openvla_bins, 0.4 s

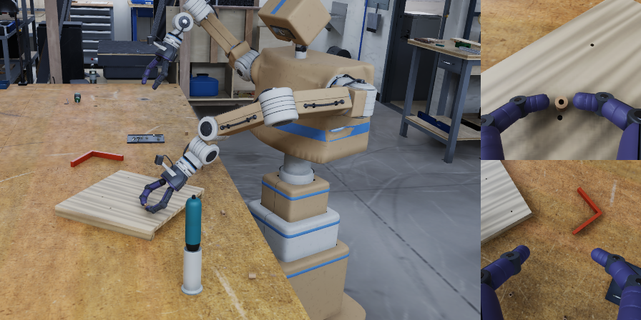R -311 -266 1771, -48 88 2, -55 -32 77, 70, tips 0 -44 146, 0 43 147. L -270 134 1433, -71 70 -13, -48 -33 81, 23, tips 0 21 130, 0 -19 130. Base. Camera 1440, 5 -93 -35

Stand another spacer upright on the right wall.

128 128 128 128 128 128 142 128 128 128 128 128 128 130 116 124 131 126 128 47 128 128 128 128 128 128 128 128 128
